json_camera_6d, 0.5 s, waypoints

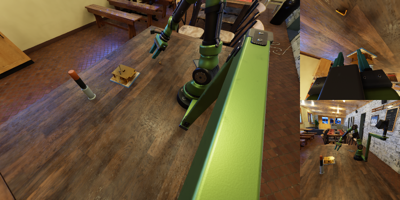R 21 -331 724, -51 47 72, 31 88 -35, 44. Camera 534, 0 -55 -83
{"arm": {"position": [0.021, -0.331, 0.724], "rotation": [0.802, -0.044, 0.595, 0.311, 0.882, -0.354], "gripper": 0.044}}

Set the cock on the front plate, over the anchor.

{"arm": {"position": [0.129, -0.321, 0.757], "rotation": [0.606, 0.438, 0.663, -0.132, 0.878, -0.460], "gripper": 0.044}}
